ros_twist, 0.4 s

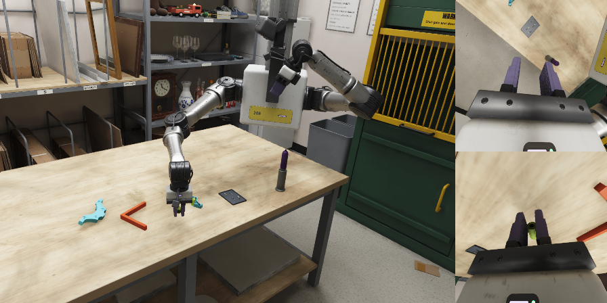R 668 -283 71, -1 0 -100, 36 -93 0, 16. L 422 24 520, -8 -41 -91, -99 16 1, 36. Base. Camera 1808 55 834, -91 -13 -39, -17 98 7

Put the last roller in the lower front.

right_twist: {linear: {x: 0.000, y: 0.001, z: 0.005}, angular: {x: 0.00, y: 0.00, z: 0.00}}
right_gripper: {position: 0.000}
left_twist: {linear: {x: 0.000, y: 0.000, z: 0.000}, angular: {x: 0.00, y: 0.00, z: 0.00}}
left_gripper: {position: 0.036}
cmd_vel: {linear: {x: 0.000, y: 0.000}, angular: {z: 0.000}}
